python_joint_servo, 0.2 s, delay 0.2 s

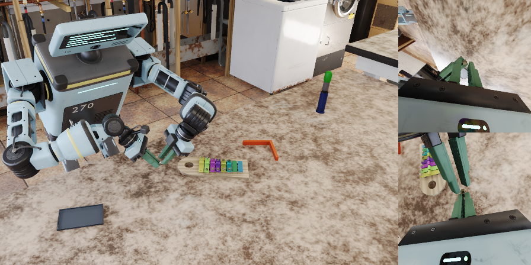R joints 102 25 -69 108 -124 68 29, 558 24 119, 43 51 -74, 77 -64 0, 4. L joints 111 14 -61 60 101 -103 138, 575 47 141, -36 -43 -83, 93 -10 -35, 16. Torso joints 322. Base. Camera 1482 -535 915, -66 54 -53, 62 78 3
right.servo_j([1.778, 0.433, -1.207, 1.882, -2.172, 1.194, 0.498])
right.gripper.move(0.004)
left.servo_j([1.935, 0.245, -1.070, 1.052, 1.771, -1.799, 2.406])
left.gripper.move(0.016)
torso.move(0.322)
base.move(0.000, 0.000, 0.000)

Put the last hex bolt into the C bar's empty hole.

right.gripper.move(0.000)
left.servo_j([1.923, 0.245, -1.070, 1.071, 1.758, -1.787, 2.349])
